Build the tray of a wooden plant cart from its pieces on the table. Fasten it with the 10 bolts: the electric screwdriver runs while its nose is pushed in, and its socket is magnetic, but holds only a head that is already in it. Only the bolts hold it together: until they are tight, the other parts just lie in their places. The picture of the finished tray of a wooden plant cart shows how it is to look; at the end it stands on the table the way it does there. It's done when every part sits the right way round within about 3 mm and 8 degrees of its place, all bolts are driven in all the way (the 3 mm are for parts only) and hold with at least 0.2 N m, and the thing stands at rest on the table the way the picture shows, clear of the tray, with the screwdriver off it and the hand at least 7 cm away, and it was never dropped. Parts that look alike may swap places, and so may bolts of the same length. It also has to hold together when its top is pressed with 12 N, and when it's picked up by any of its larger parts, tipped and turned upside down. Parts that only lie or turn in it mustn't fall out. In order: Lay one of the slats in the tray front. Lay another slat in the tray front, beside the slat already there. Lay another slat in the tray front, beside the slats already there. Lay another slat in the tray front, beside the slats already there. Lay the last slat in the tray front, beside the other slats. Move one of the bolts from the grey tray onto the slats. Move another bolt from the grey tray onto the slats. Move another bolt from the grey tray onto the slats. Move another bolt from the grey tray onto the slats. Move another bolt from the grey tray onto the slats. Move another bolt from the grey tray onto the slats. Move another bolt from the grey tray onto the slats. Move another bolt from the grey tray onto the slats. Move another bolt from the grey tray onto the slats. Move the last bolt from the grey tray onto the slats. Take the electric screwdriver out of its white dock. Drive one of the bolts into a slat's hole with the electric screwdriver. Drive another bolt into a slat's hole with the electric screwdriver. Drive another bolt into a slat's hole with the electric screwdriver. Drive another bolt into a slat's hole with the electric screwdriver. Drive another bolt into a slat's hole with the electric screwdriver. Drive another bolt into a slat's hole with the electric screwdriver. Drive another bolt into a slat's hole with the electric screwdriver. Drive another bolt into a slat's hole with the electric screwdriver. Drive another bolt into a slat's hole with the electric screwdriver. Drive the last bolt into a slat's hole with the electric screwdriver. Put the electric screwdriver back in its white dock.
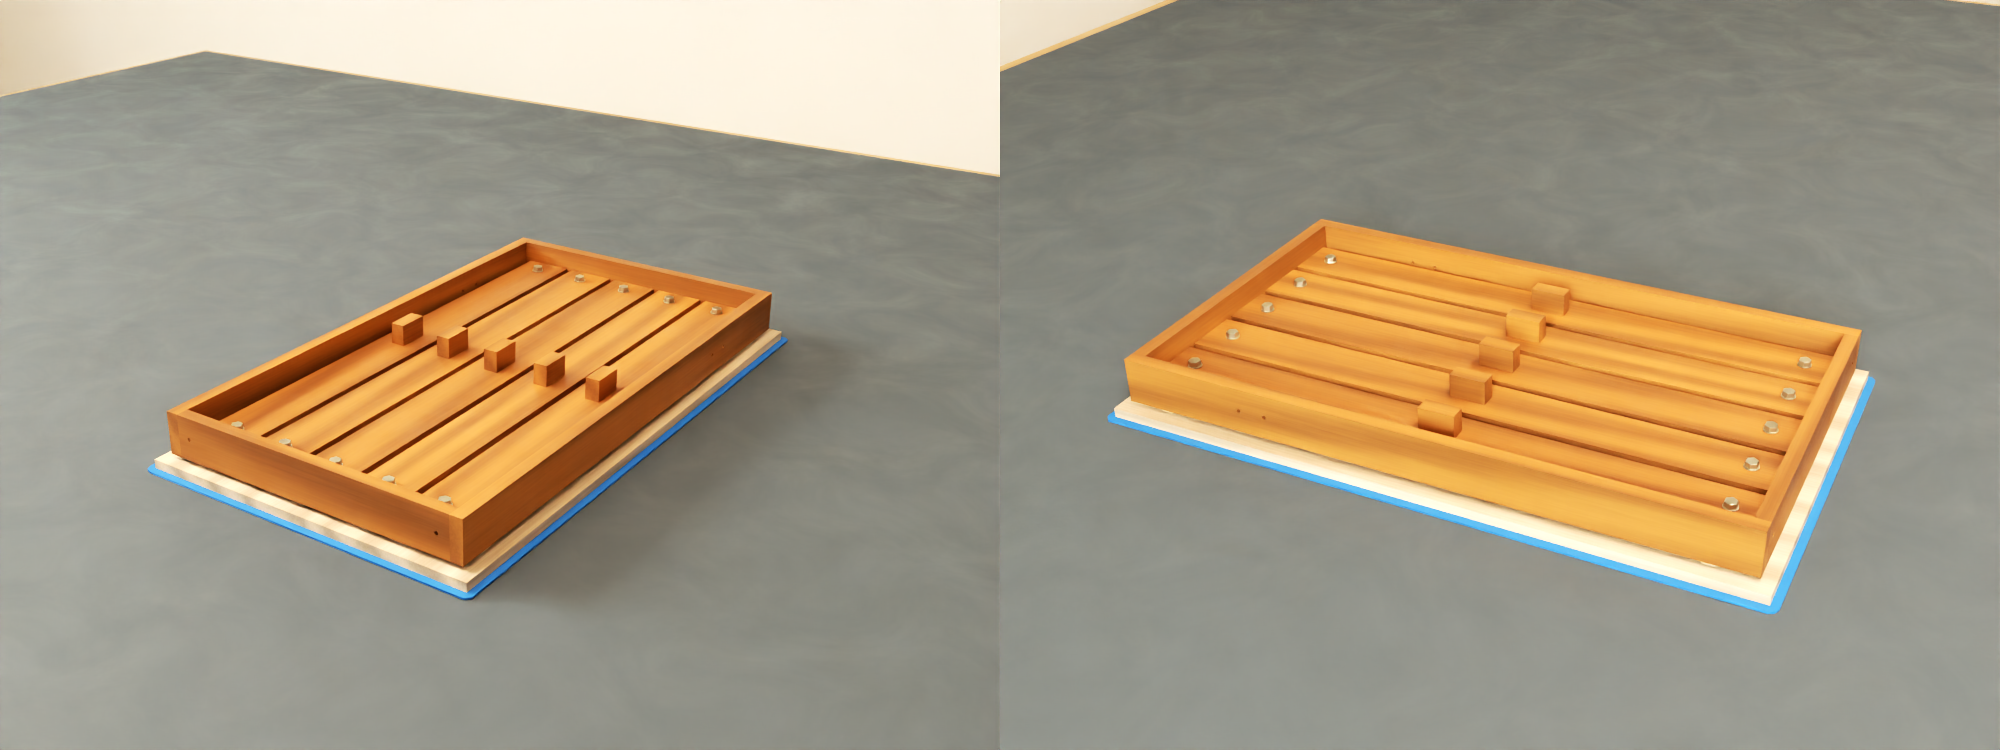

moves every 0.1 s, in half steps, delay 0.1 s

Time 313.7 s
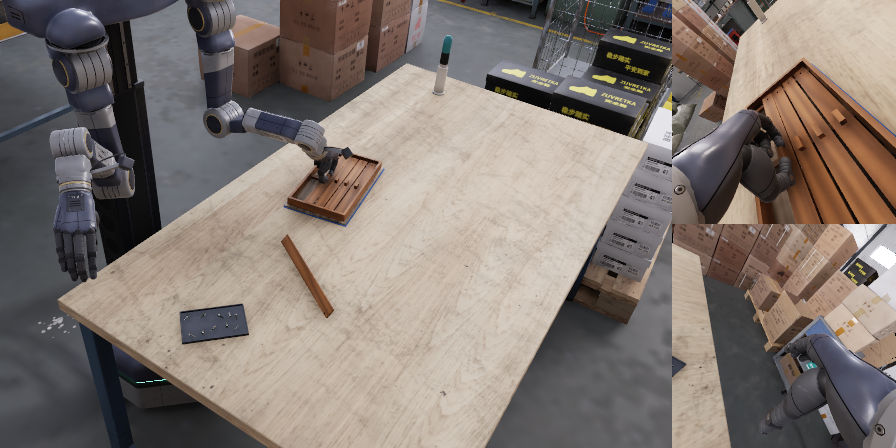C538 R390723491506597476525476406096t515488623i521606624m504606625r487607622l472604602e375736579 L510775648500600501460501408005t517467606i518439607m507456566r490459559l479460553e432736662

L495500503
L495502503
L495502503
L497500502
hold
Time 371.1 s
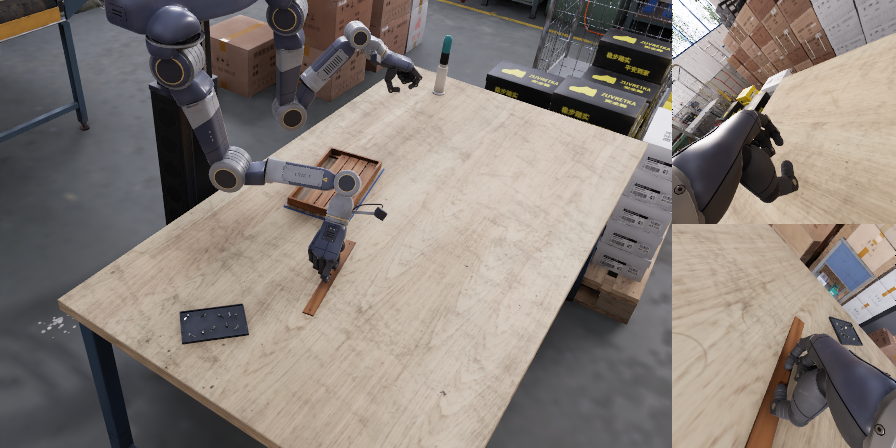C538 R513779548499600499462499408013t517527607i518567608m506544567r490541560l478541554e447731590 L566724699524597504404524485013t518473606i517433607m507457574r490460566l479461559e479737679

Rm500500504r500499503l500500502
hold
Rm500500502r500501503l501499504
Rr500501502
Rl500500501
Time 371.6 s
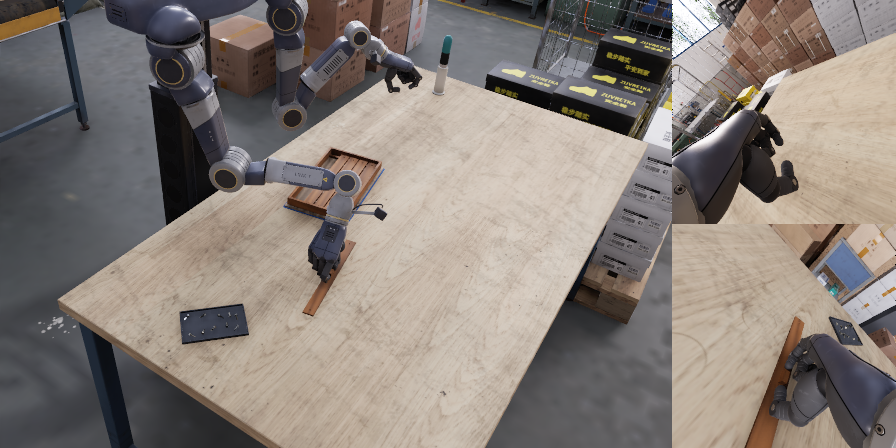C538 R513779548499600499462499408014t517526607i517568607m506543574r490540565l478540558e447731590 L566724699524597504404524485013t518473606i517433607m507457574r490460566l479461559e479737679

Rl500499501
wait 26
R498492501
R498482501
R497470499502498499500
R497462499500492500500
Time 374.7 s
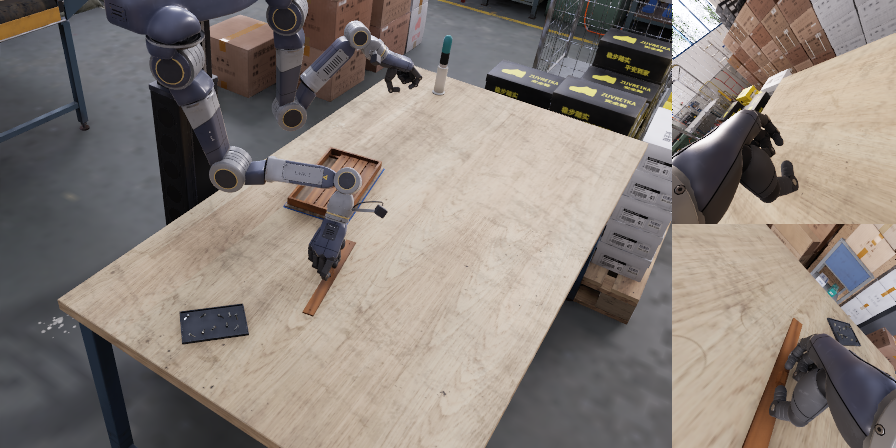C538 R513776548499600499462499407015t517526607i517568607m506543574r490540566l479539560e447731590 L566724699524597504404524485013t518473606i517433607m507457574r490460566l479461559e479737679

R497470499500484500500
R500484500500472500500
R500496500500464500500
R498500501500462500500
R497500499500462500500
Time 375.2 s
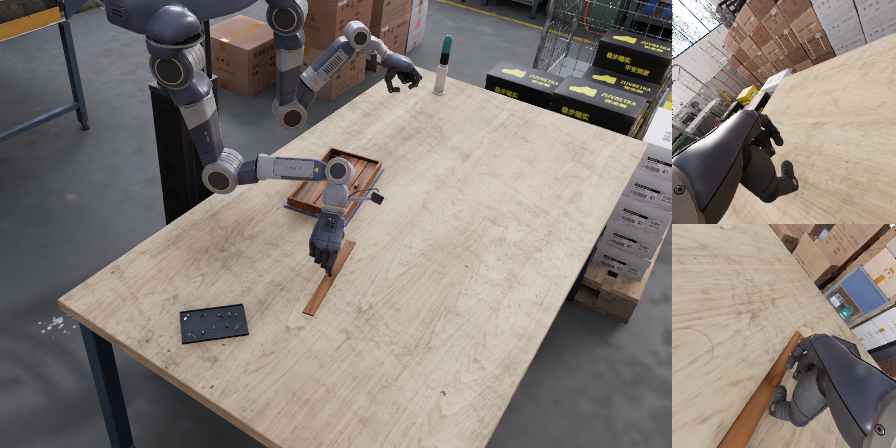C538 R513771548499600500485499401015t517526607i517568607m506543574r490540566l479539560e442733590 L566724699524597504404524485013t518473606i517433607m507457574r490460566l479461559e479737679

R498498501499462498500
R498498501499462498500
R500498500502462499500
R499498498502462499500
R497498499500462500500
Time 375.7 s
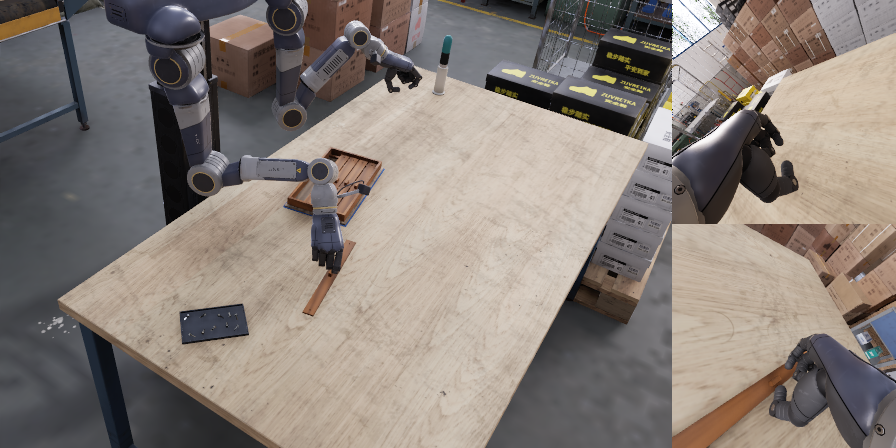C538 R513771548500600500521500402015t517526607i517568607m506543574r490540566l479539560e433735590 L566724699524597504404524485013t518473606i517433607m507457574r490460566l479461559e479737679

R498498501500462500500
R500498500499462498500
R499500498499462498500
R497500499500462500500
R498498501500462500500
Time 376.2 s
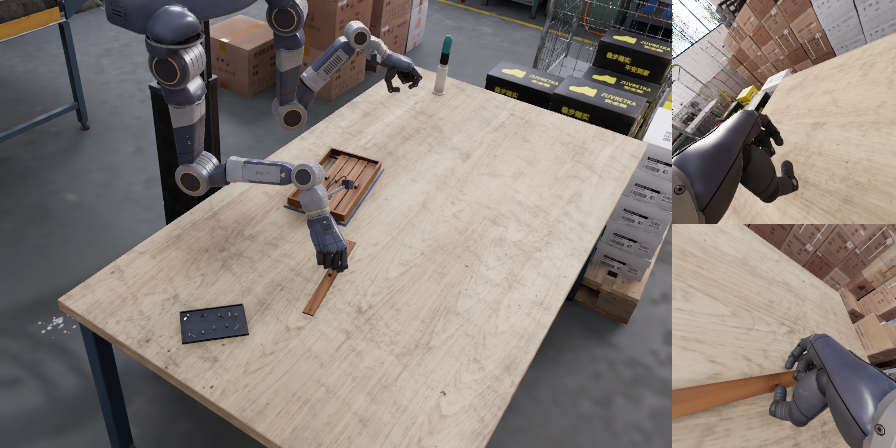C538 R514771548500600499555499416015t517526607i517568607m506543574r490540566l479539560e425736591 L566724699524597504404524485013t518473606i517433607m507457574r490460566l479461559e479737679

R498496501502462499500
R498498501502460499500
R500498500499460498500
R499498498499462498500
R497498499500462500500
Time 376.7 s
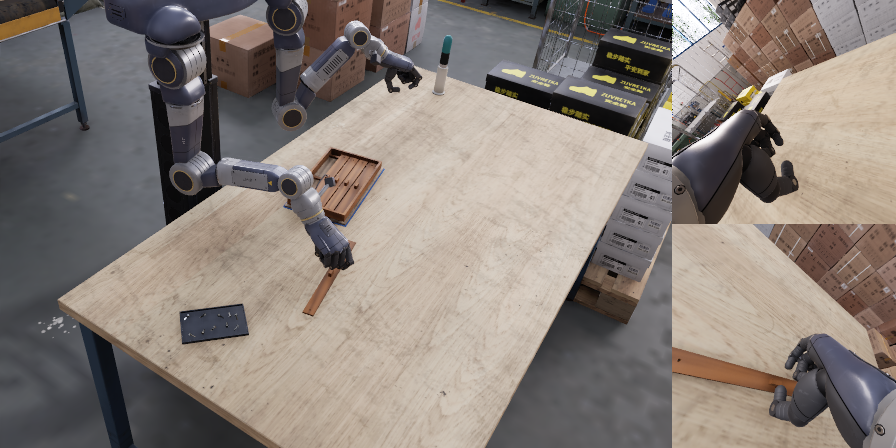C538 R514770548500600499581499442015t517526607i517568607m506543574r490540566l479539560e422737592 L566724699524597504404524485013t518473606i517433607m507457574r490460566l479461559e479737679

R497498499500462500500
R500498500500462500500
R500500500500460500500
R500498500500460500500
R498498501500462500500
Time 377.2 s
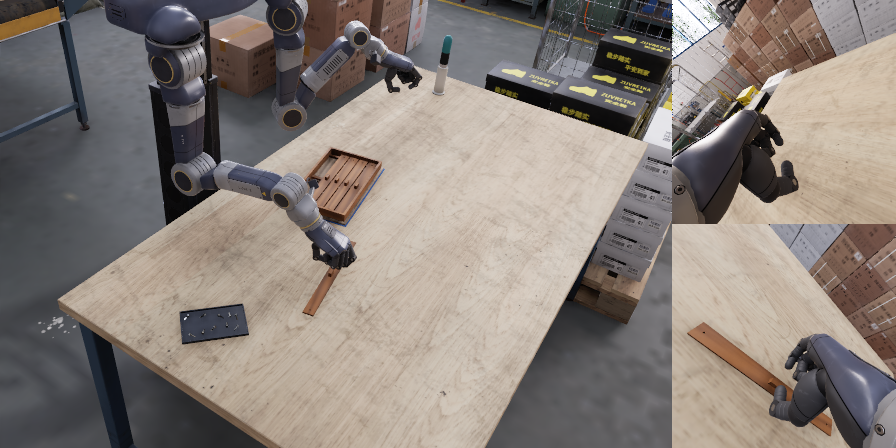C538 R514770548500600499597500475015t517526607i517568607m506543574r490540566l479539560e423736591 L566724699524597504404525485013t518473606i517433607m507457574r490460566l479461559e479737679

R498498501500462500500
R497498499500462500500
R498498501500462500500
R500498500500462500500
R498498501500460500500
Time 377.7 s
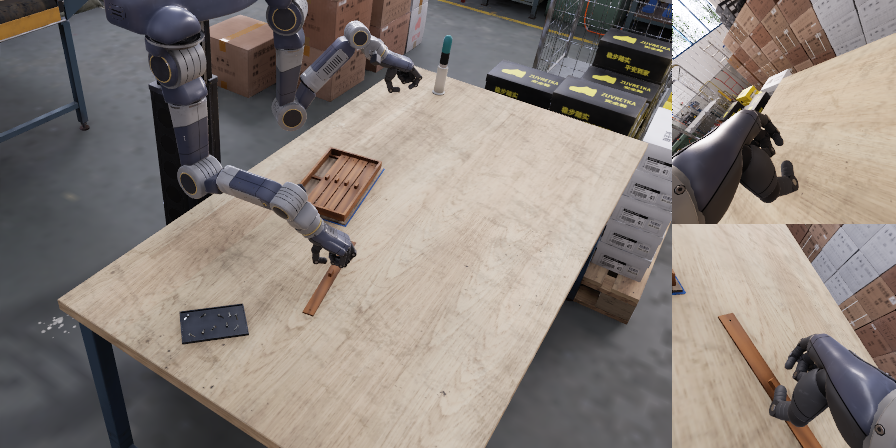C538 R514770548500600499599500511015t517526607i517568607m506543574r490540566l479539560e428736587 L566724699524597504404525485013t518473606i517433607m507457574r490460566l479461559e479737679

R498498501500460500500
R499498498500462500500
R499498498500462500500
R498498501501462502500
R498498501501462502500
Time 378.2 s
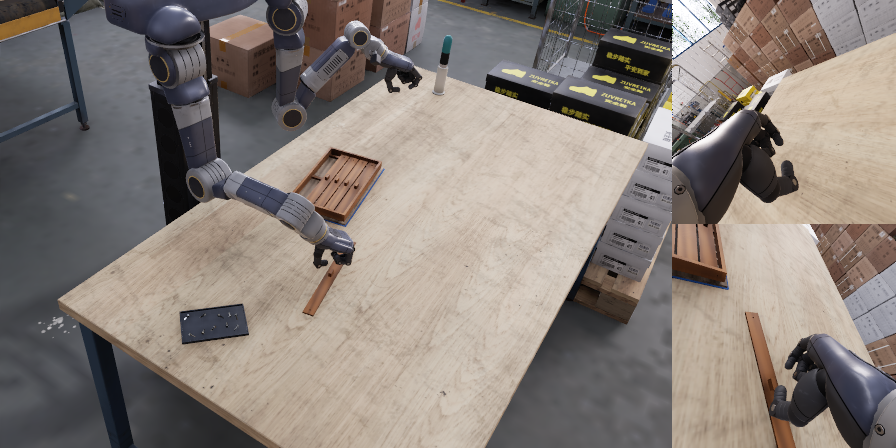C538 R514770547500600499588500547015t517526607i517568607m506543574r490540566l479539560e435734581 L566724699524597504404525485013t518473606i517433607m507457574r490460566l479461559e479737679

R500498500502462499500
R500498500502462499500
R498498501500462500500
R498498501500462500500
R500498500500462500500
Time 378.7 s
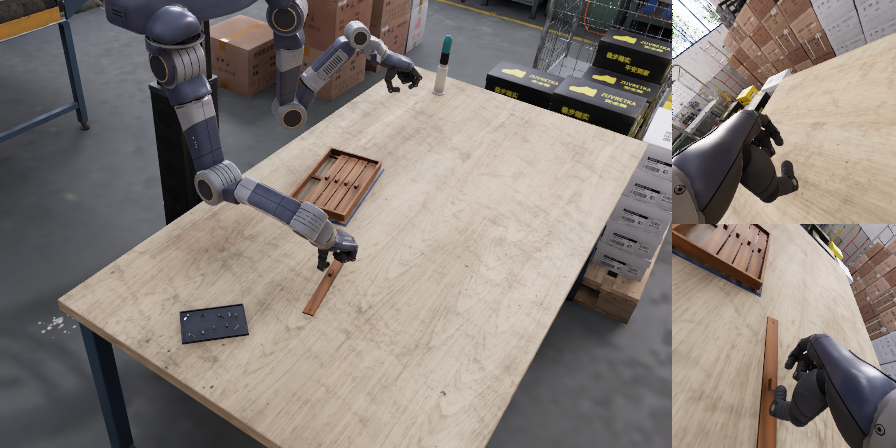C538 R514769548500600500566500575015t517526607i517568607m506543574r490540566l479539560e441730573 L566724699524597504404525485013t518473606i517433607m507457574r490460566l479461559e479737679

R500498500500464500500
R497498499500468500500
R497498499500476500500
R498498501500484500500
R498498501500490500500
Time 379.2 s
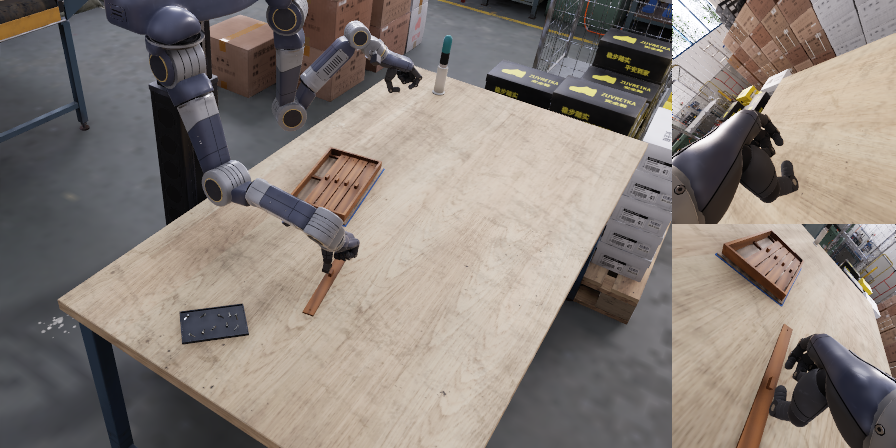C538 R515769547500600500541500591015t517526607i517568607m506543574r490540566l479539560e447725567 L566724699524597504404525485013t518473606i517433607m507457574r490460566l479461559e478737679

R498500501
hold
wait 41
R498500501
R498512501
R497526499500498500500
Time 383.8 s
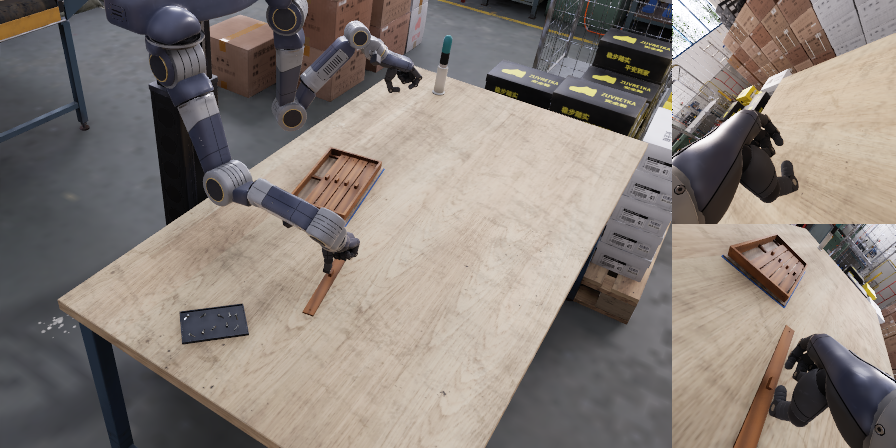C538 R515769547500600500539500592015t517526607i517568607m506543574r490540566l479539560e448725566 L566724699524597504404525485013t518473606i517433607m507457574r490460566l479461559e479737679

R499534498
R499534498
R498526501
R498518501
R500508500
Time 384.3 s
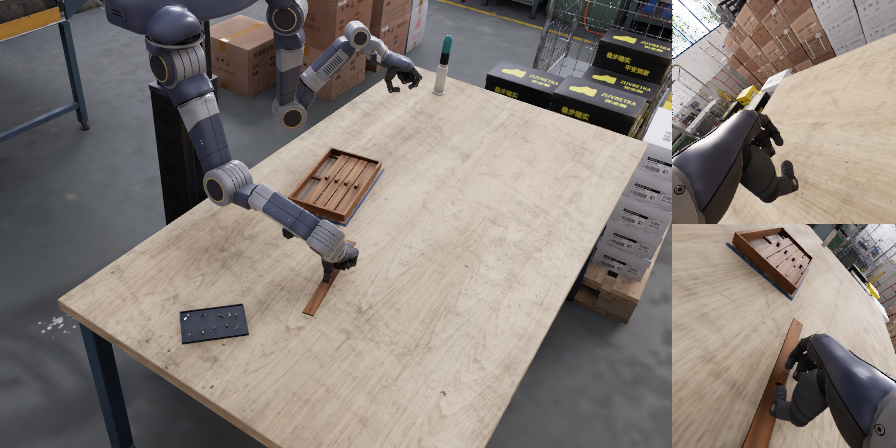C538 R515778547500600500538500593015t517526607i517568607m506543574r490540566l479539560e448725566 L566724699524597504404524485013t518473606i517433607m507457574r490460566l479461559e479737679

hold
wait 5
Rt500501500i500499500
R498500501t500504499i500497499m500500498r500500498l500501498
Rm500500497r500500497l501500497
Rm500500497r500500497l501500497
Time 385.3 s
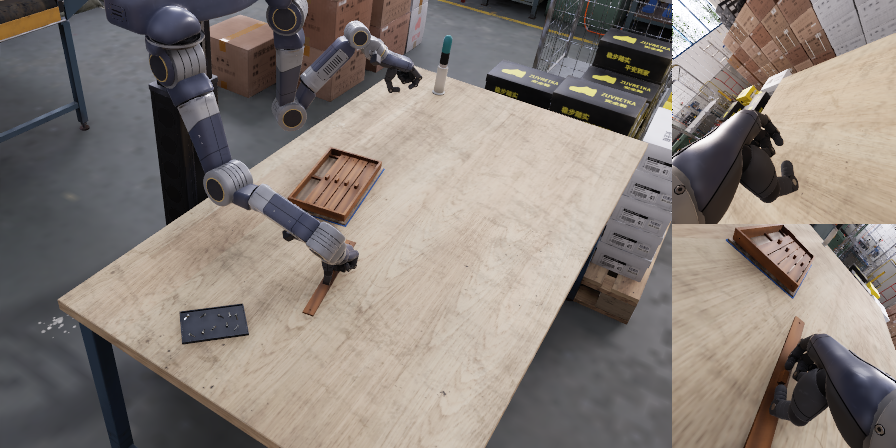C538 R515779547500600500538500593012t517528606i517566607m506543573r490540565l478539559e448724566 L566724699524597504404525485013t518473606i517433607m507457574r490460566l479461559e479737679

R497500499i500498500m500500497r500500497l501500497
Rt500501500m500500497r500500497
Rt500501500m500500497l500501498
Rt500502500i500498500m500500497r500501498
Rl500501499
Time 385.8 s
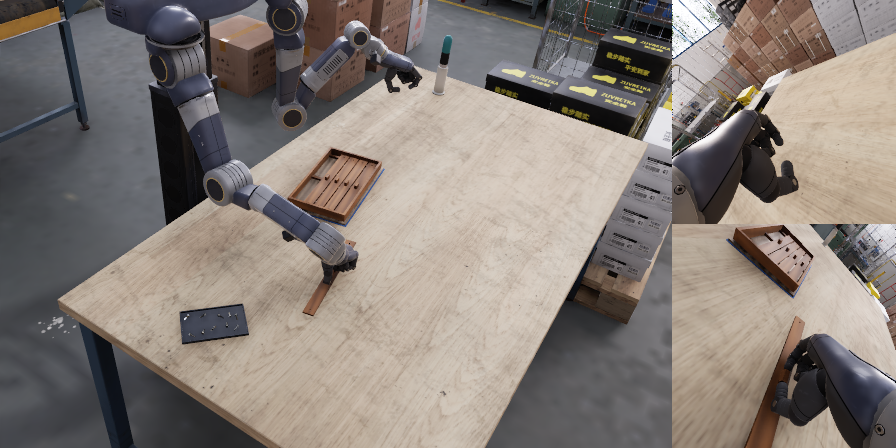C538 R515779547500600500538500593008t517531606i518564607m506543568r490540561l479540555e448724566 L566724699524597504404525485013t518473606i517433607m507457574r490460566l479461559e479737679

Rt500502500i500498500m500501498l500501499
Rt500502500i500498500r500501499
hold
Rt500503499
Ri500498500
hold
Ri500498499
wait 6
R498488501
R499474503
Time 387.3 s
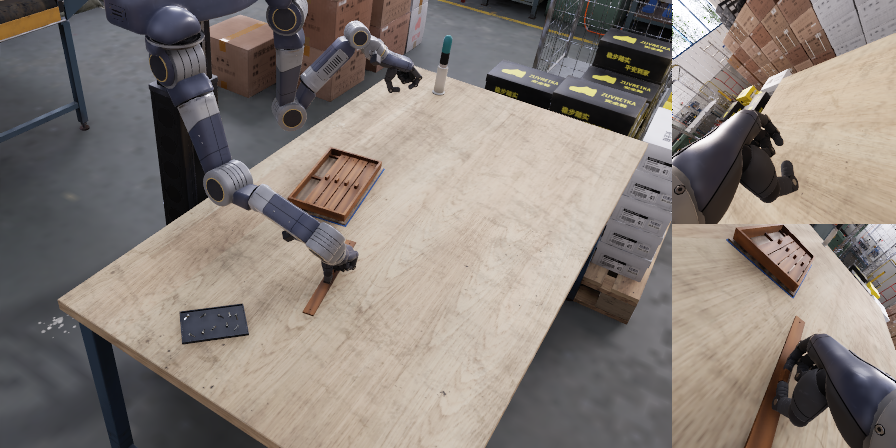C538 R515779547500600500538500593006t517532606i518562607m506544566r490542559l479541554e448724566 L566724699524597504404525485013t518473606i517433607m507457574r490460566l479461559e479737679

R499456503t501503499
R498442504
R496440519
R493450545498500501500
R491462567i500497499
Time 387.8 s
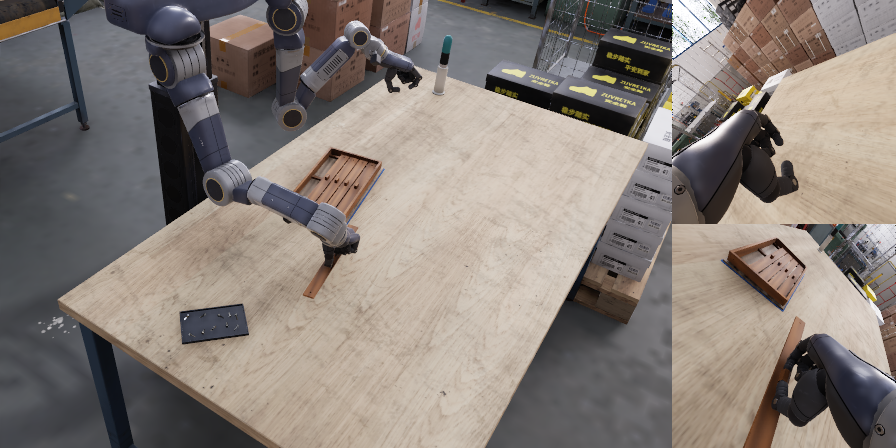C538 R515766550500600500538500593006t518533606i518562607m506544566r490542559l479541554e448725567 L566724699524597504404525485013t518473606i517433607m507457574r490460566l479461559e479737679

R489472580
R488480586
R488484586
R488488586499500503500
R488492586
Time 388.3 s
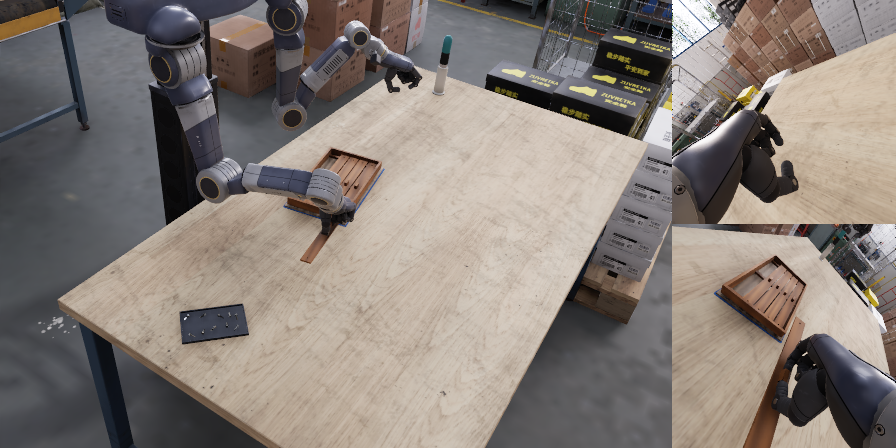C538 R512759572500600499538501593005t518533606i518562607m506544566r490542559l479541554e442731577 L566724699524597504404524485013t518473606i517433607m507457574r490460566l479461559e479737679

R491494586
R491494586500500500500
R489496587
R489498587500500500500
R491500586
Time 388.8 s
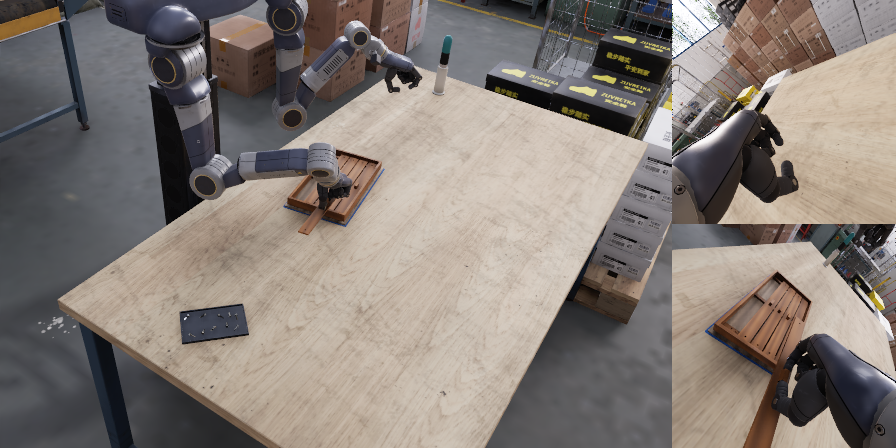C538 R509758596498600498538503593005t518533606i518562607m506544566r490542559l479541554e436734585 L566724699524597504404524485013t518473606i517433607m507457574r490460566l479461559e479737679

R490502585500500500500
R488504586
R486504587500500500500
R488506586498500501500
R488508586
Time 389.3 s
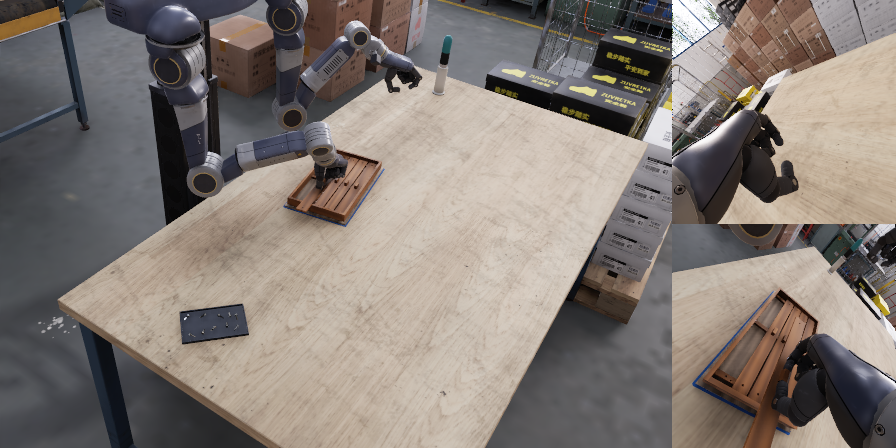C538 R507759620498600497538504593005t518533606i518562607m506544566r490542559l479541554e432735589 L566724699524597504404524485013t518473606i517433607m507457574r490460566l479461559e479737679

R488512586t500502499
R488514586500502500500
R489518580
R491518572
R493514559500500500500
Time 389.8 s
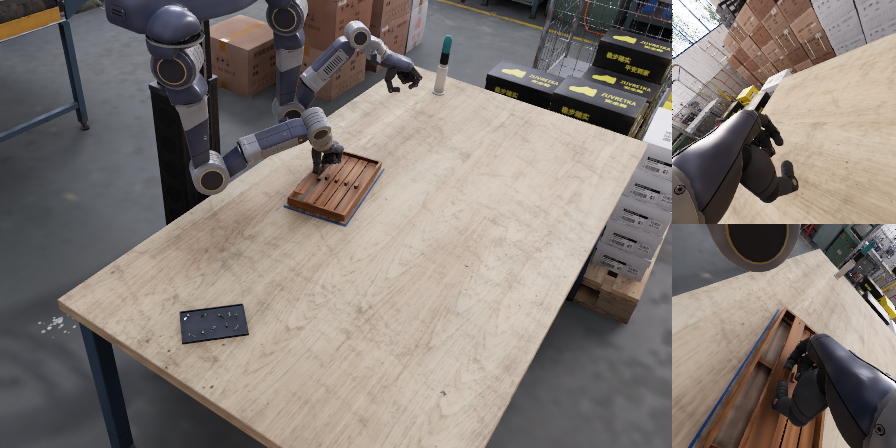C538 R505763643497600496538505592006t518532606i518562607m506544566r490542559l479541554e432735591 L566724699524597504404524485013t518473606i517433607m507457574r490460566l479461559e479737679

R493510542
R496506524
hold
hold
hold
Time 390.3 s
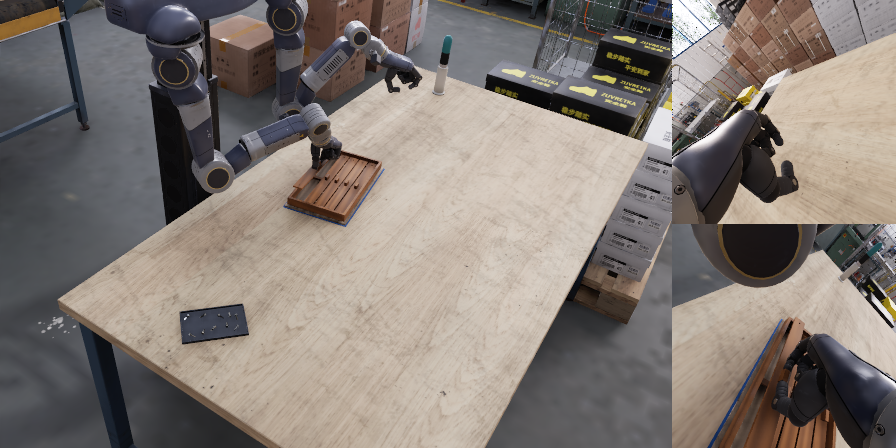C538 R504766651496600495538506592006t518532606i518562607m506544566r490542559l479541554e435735592 L566724699524597504404524485013t518473606i517433607m507457574r490460566l479461559e479737679

hold
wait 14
Rt499502500
hold
hold
Rt500503499
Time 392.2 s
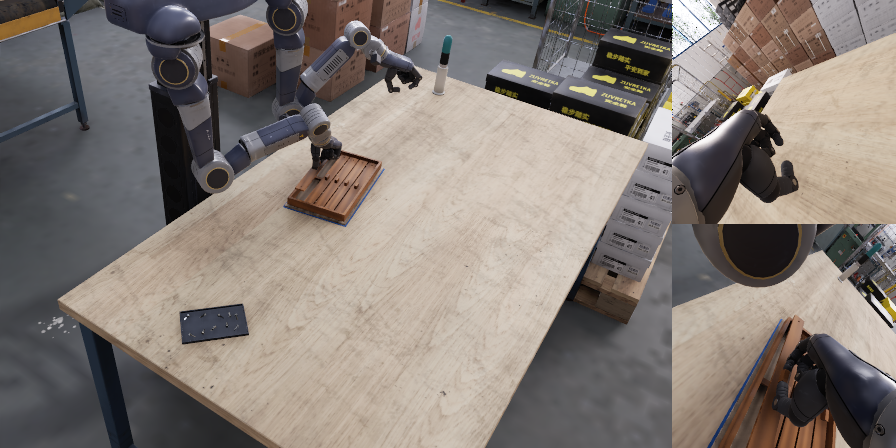C538 R504765651497600496538505592006t517532606i518562607m506544566r490542559l479541554e434735592 L566724699524597504404524485013t518473606i517433607m507457574r490460566l479461559e479737679

hold
Rt501503499
hold
hold
hold
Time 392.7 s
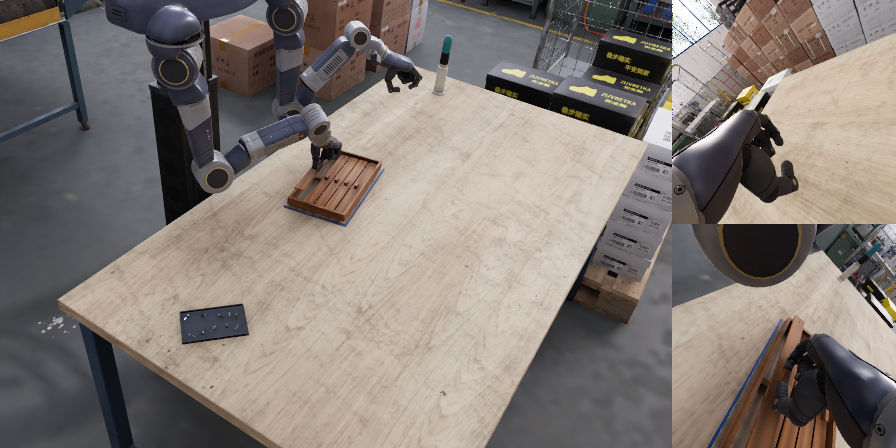C538 R504765651497600496538505592006t517532606i518562607m506544566r490542559l479541554e434735592 L566724699524597504404524485013t518473606i517433607m507457574r490460566l479461559e479737679

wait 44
R497500499
R495506496499502498500
R495514492
R496518493501502497500
R498518497
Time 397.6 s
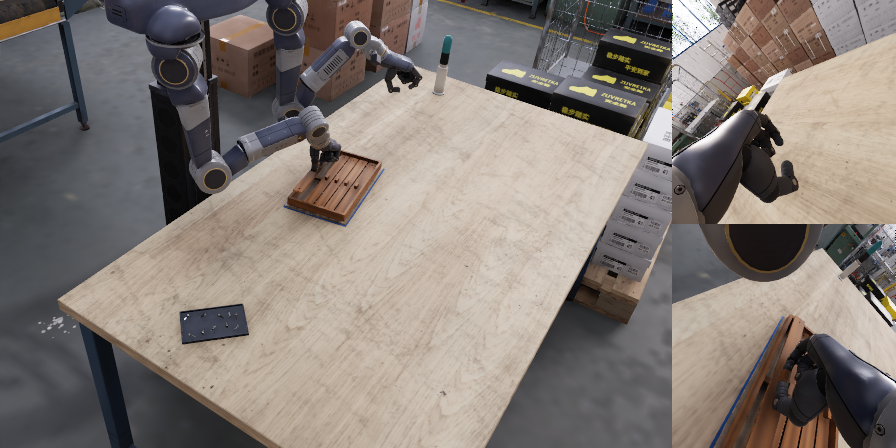C538 R503768650497600495539505592006t517532606i518562607m506544566r490542559l479541554e433735592 L566724699524597504404524485013t518473606i517433607m507457574r490460566l479461559e479737679

R497516499
R498514501
R498512501
R498510501
R498508501
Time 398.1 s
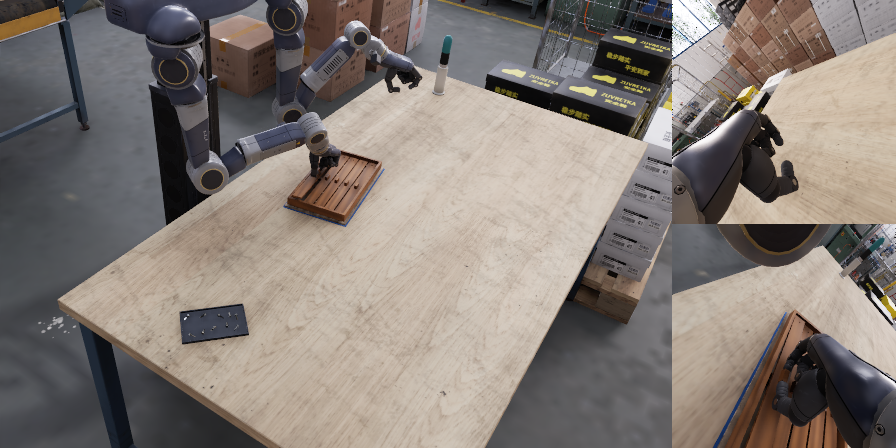C538 R504772650498600496540505592006t517532606i518562607m506544566r490542559l479541554e431735592 L566724699524597504404524485013t518473606i517433607m507457574r490460566l479461559e479737679

R500508500502500499500
R499508498503500498500
R498508497505500497500
R496506498505500497500
R497504499505500497500
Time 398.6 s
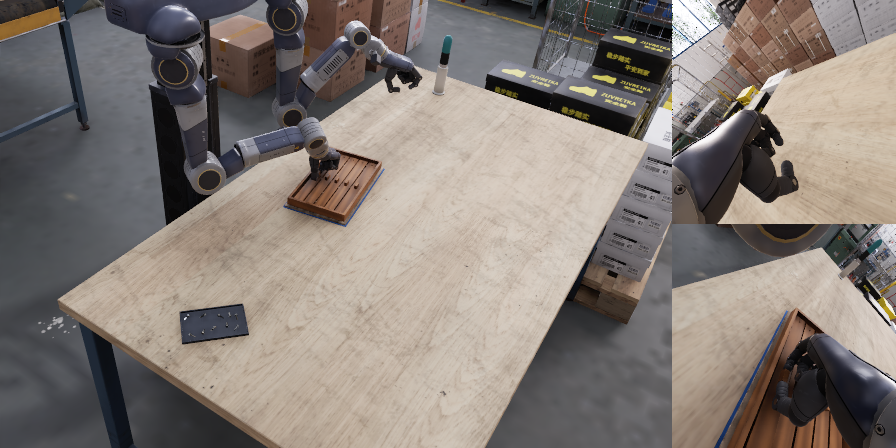C538 R504774650499600498540502592006t517532606i518562607m506544566r490542559l479541554e430736592 L566724699524597504404524485013t518473606i517433607m507457574r490460566l479461559e479737679

R499502498
hold
R501500497
hold
R501500497
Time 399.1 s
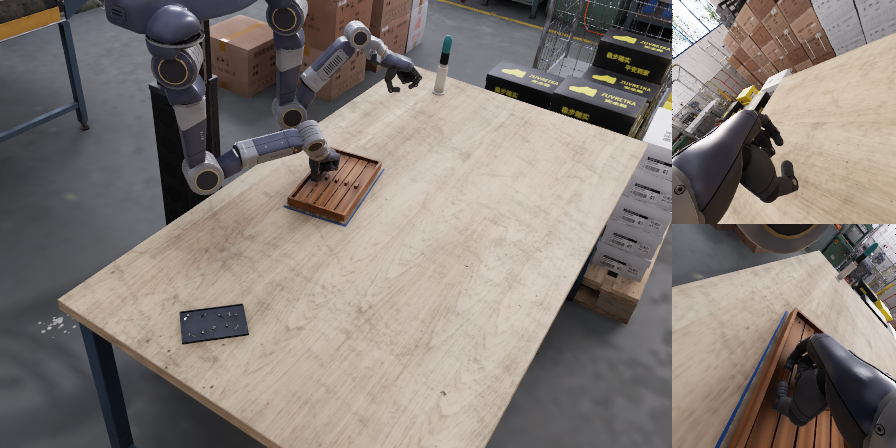C538 R504775650500600500540500592005t518533606i518562607m506544566r490542559l479541554e428736592 L566724699524597504404524485013t518473606i517433607m507457574r490460566l479461559e479737679

Rt500503499
hold
R497502499
R496502500
R494502502
hold
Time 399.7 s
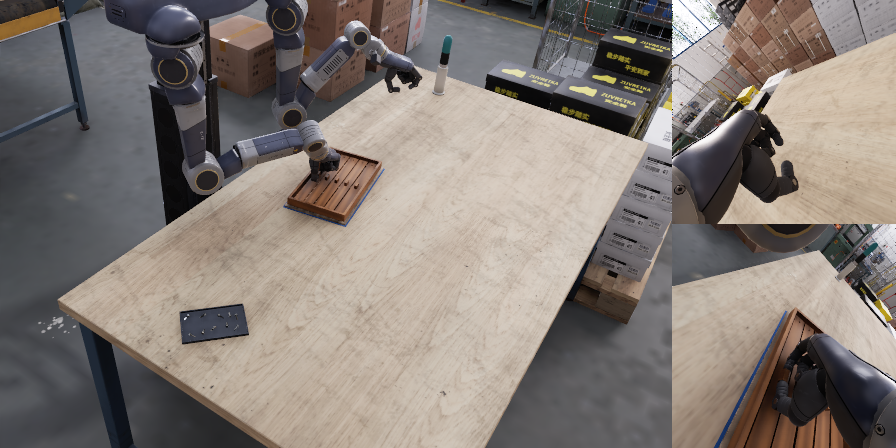C538 R504775650501600500540500592005t518533606i518562607m506544566r490542559l479541554e428736592 L566724699524597504404524485013t518473606i517433607m507457574r490460566l479461559e479737679

R494502502
R494500502
hold
R497500499
R499500498
hold
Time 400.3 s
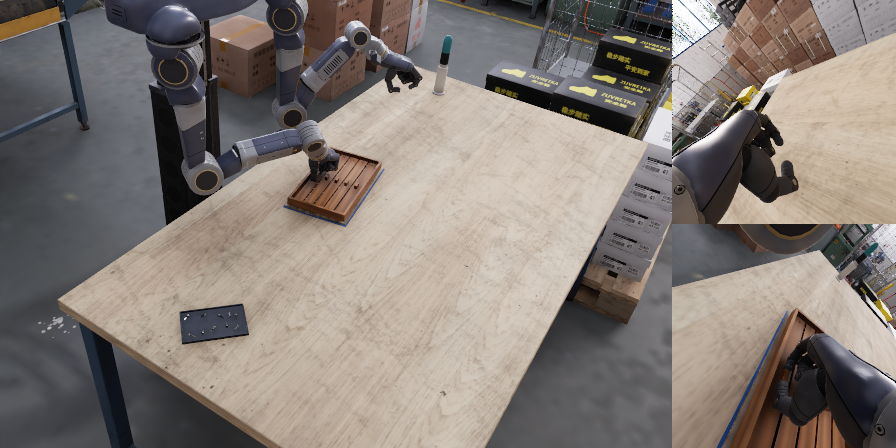C538 R504775650500600500540500592005t517533606i518562607m506544566r490542559l479541554e428736592 L566724699524597504404524485013t518473606i517433607m507457574r490460566l479461559e479737679

hold
hold
hold
Ri500498500
hold
hold
Ri500498499
hold
Ri500497499
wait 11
Rt500503499
hold
hold
hold
hold
hold
hold
hold
hold
hold
hold
Rt500501500i500499500
R497498499t500499500i500501500
Rt500498500i500502500
Rt500496500i500503500
Rt500494501i499505500m500500502r500500501l500499501
Rm500499505r500499504l500499503
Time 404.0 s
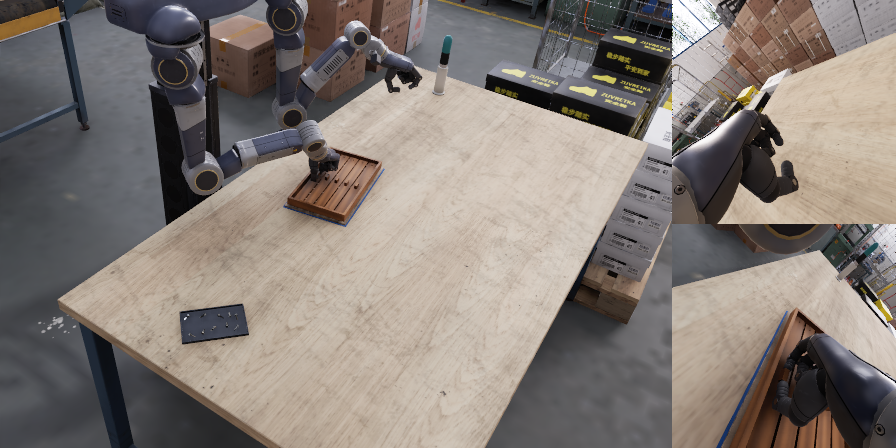C538 R504775650500600500540500592007t517532606i518563607m506544566r490542559l479541554e428736592 L566724699524597504404524485013t518473606i517433607m507457574r490460566l479461559e479737679

Rt500496500m500499505r500499505l500499504
Rt500498500m500499505r500499505l500499504
Rm500500503
hold
Rm500500501r500500501l500500501
Rm500500501
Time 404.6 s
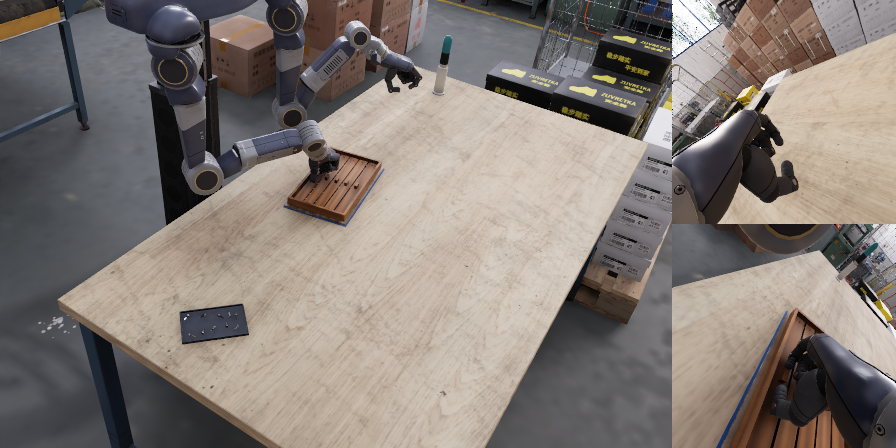C538 R504775650500600500540500592013t517527606i517567608m506543574r490541566l479539559e428736592 L566724699524597504404524485013t518473606i517433607m507457574r490460566l479461559e479737679

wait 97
R498492501
R497480499
R497464499
R499448498t500501500i500499500
R503444482500504500500t500505500i500495500
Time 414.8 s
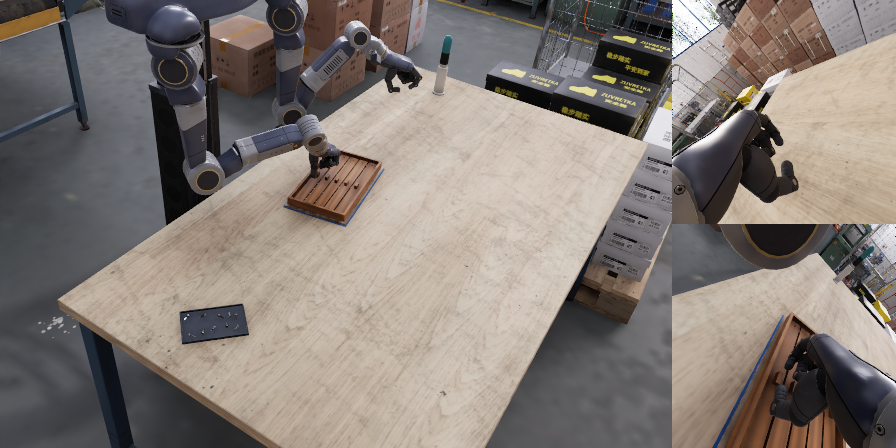C538 R504769650501600500540500592013t517527606i517567608m506543574r490541566l479539559e429736592 L566724699524597504404524485013t518473606i517433607m507457574r490460566l479461559e479737679

R508450457501512502500
R513464430501518502500i500495500
R514478410500522500500i500497500
R512488400500524500500t500501500
R509492398500524500500t500499500
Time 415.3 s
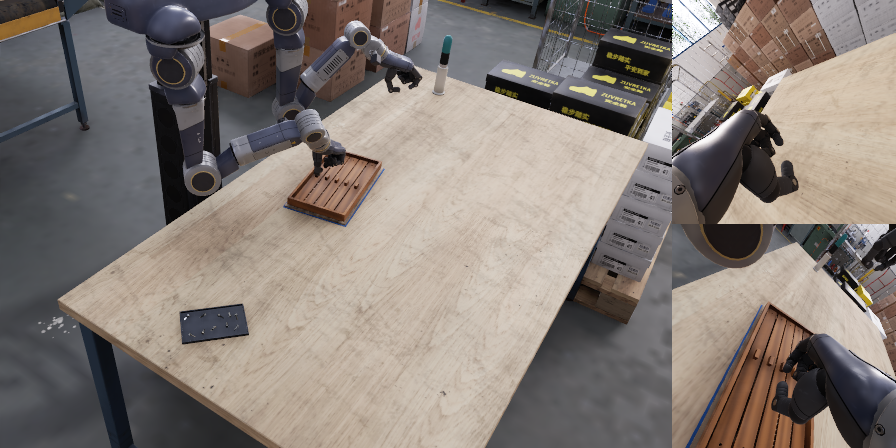C538 R507759633501600501553499585005t517532606i518561608m507543574r490541566l479539559e428736591 L566724699524597504404524485013t518473606i517433607m507457574r490460566l479461559e479737679

R503494396500524500500t501501498i501496498m500500499r500500499l500500499
R500494396500524500500t501505497i501493497m500500497r500500497l500500497
R494494397500524500500t501507496i502492496l501500497
R490494398497524499500t500500501i500503501m500500501r500500501l500500501
R485494398497524499500i499506503l500500502
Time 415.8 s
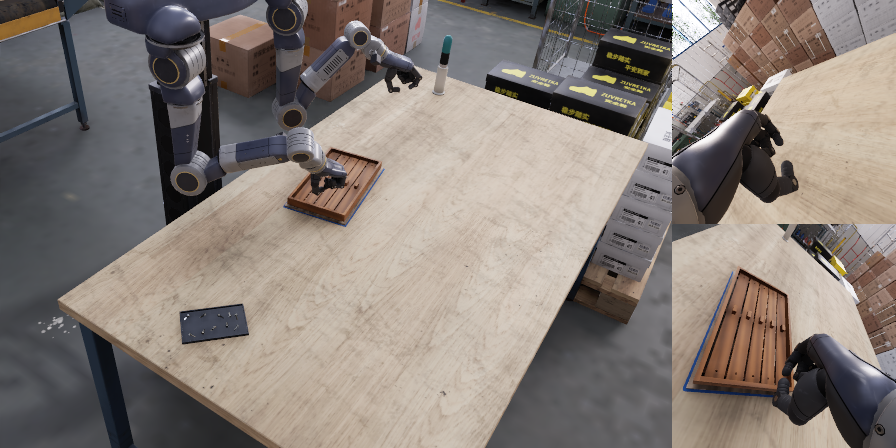C538 R508758605501600501571498570000t518537603i519554605m507543571r490541563l479539557e422737592 L566724699524597504404524485013t518473606i517433607m507457574r490460566l479461559e479737679

R481494399500522500500t499496503
R476496399500522500500i499502501l500500501
R474498398500524500500
R470500401500524500500
R466502401498522501500
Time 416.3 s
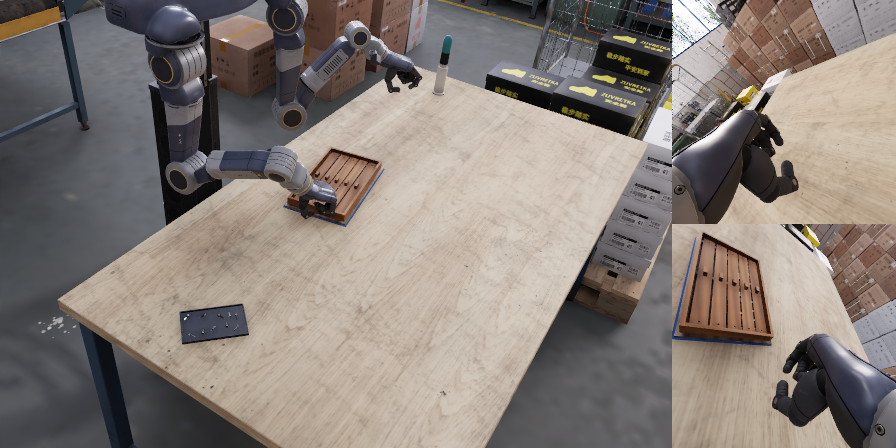C538 R502757577502600501585498553004t517533606i518561608m507543574r490541566l479539559e420737593 L566724699524597504404524485013t518473606i517433607m507457574r490460566l479461559e479737679

R462502403498522501500
R459502405500522500500
R457504406500522500500
R454506408499524498500
R449508409497524499500
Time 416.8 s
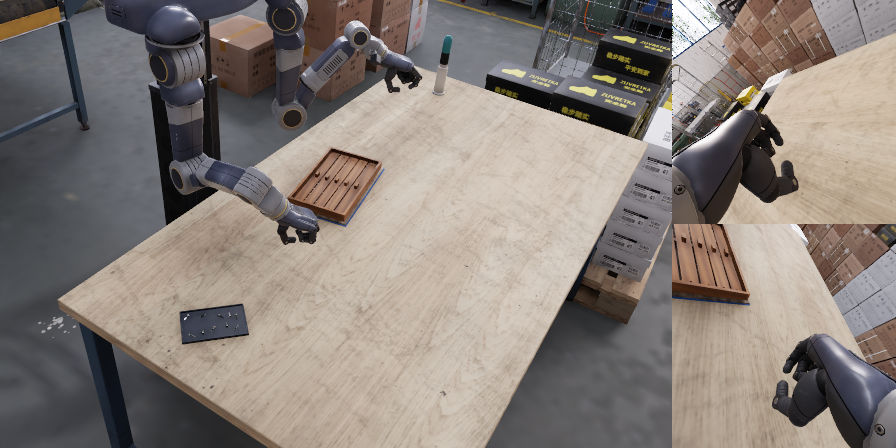C538 R491758550502600501594498533004t517533606i518560608m507543574r490541566l479539559e422737591 L566724699524597504404525485013t518473606i517433607m507457574r490460566l479461559e479737679

R448508410498522501500
R444508412500522500500
R439510415500524500500
R437512419500524500500
R435516420498524501500
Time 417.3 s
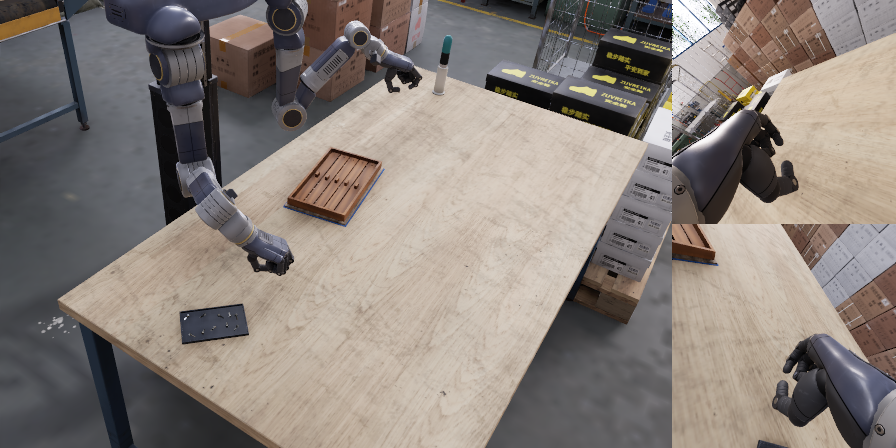C538 R476761526503600501599497512004t517533606i518560608m507543574r490541566l479539559e425736587 L566724699524597504404525485013t518473606i517433607m507457574r490460566l479461559e479737679

R432518422498524501500
R430518426499524498500
R427520433499524498500
R423522435498524501500
R426522443498522501500
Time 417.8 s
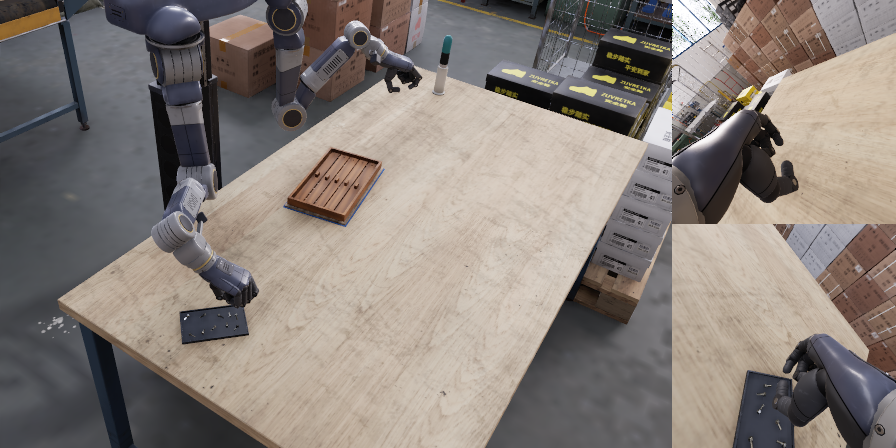C538 R457766505504600500599496489004t517533606i518560608m507543574r490541566l479539559e428735579 L566724699524597504404525485013t518473606i517433607m507457574r490460566l479461559e479737679

R431520454498520501500
R443516465498518501500
R460512478500512500500
R478506488500506500500
hold
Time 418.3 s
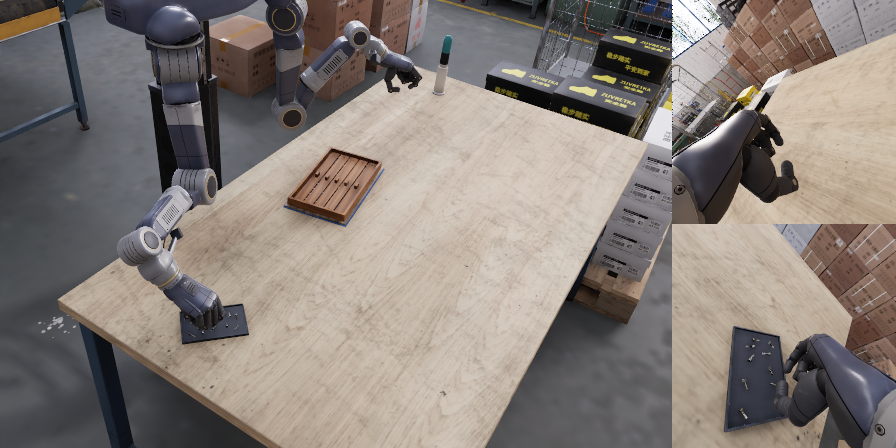C538 R442771495504600499596496474004t517533606i518560608m507543574r490541566l479539559e427733572 L566724699524597504404525485013t518473606i517433607m507457574r490460566l479461559e479737679

R498500501
hold
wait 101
R498496501
R498488501
R498476501
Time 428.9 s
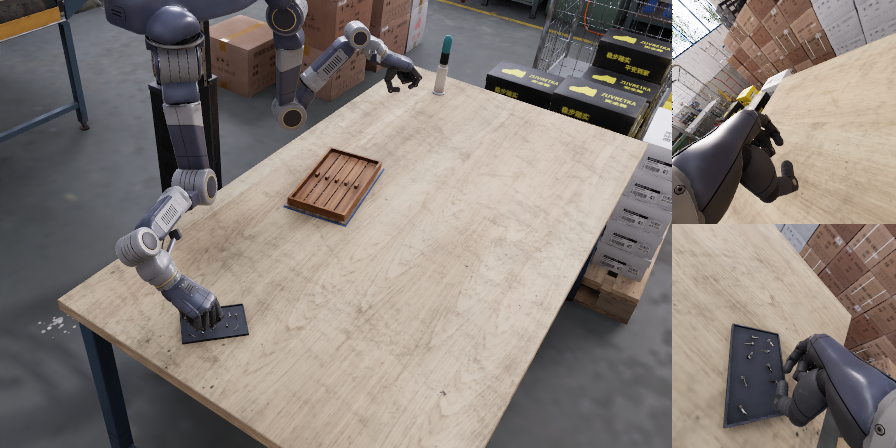C538 R441771495503600499596497473004t517533606i518560608m507543574r490541566l479539559e427733572 L566724699524597504404525485013t518473606i517433607m507457574r490460566l479461559e479737679

R498466501
R498462501
R498466501
R498474501
hold
